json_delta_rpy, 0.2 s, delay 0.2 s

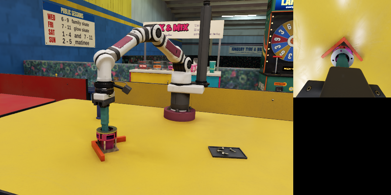R 501 -174 69, 1 0 -100, -100 -1 -1, 0. Camera 1145 196 340, -93 -31 -20, -32 95 2

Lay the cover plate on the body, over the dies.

{"arm": {"position": {"x": -2.5, "y": 3.6, "z": -0.2}}}
